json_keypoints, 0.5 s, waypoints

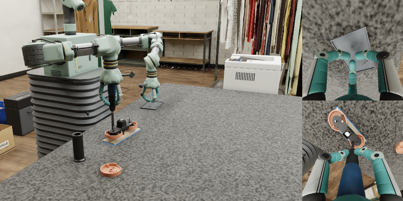R 461 -305 169, 0 2 -100, 14 -99 -2, 22, tips 0 -19 145, 17 3 144, -12 17 144. L 436 167 31, 0 0 -100, -98 -21 0, 13, tips 0 15 133, 13 -7 132, -12 -7 133. Base. Camera 1107 -1360 555, -39 87 -30, 92 40 0
{"right": {"points": [460.9, -307.2, 289.2, 458.4, -284.1, 169.6, 464.1, -325.4, 168.8], "thumb": [0.0, -18.5, 145.0], "index": [17.0, 2.8, 144.4], "middle": [-12.5, 16.7, 144.4]}, "left": {"points": [436.5, 167.3, 150.7, 420.0, 163.6, 30.8, 452.6, 170.5, 30.7], "thumb": [0.0, 14.6, 132.7], "index": [12.9, -7.4, 132.4], "middle": [-12.4, -7.4, 132.6]}, "base": [0.0, 0.0, 0.000]}

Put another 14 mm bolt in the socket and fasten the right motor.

{"right": {"points": [460.1, -385.8, 282.8, 459.3, -333.1, 174.1, 462.9, -358.4, 165.2], "thumb": [0.0, 4.9, 131.7], "index": [-13.3, -8.1, 123.4], "middle": [12.5, -7.6, 124.3]}, "left": {"points": [435.9, 166.7, 151.1, 419.5, 163.1, 31.1, 452.2, 170.0, 31.1], "thumb": [0.0, 14.7, 132.7], "index": [13.0, -7.5, 132.3], "middle": [-12.7, -7.2, 132.1]}, "base": [0.0, 0.1, 0.000]}
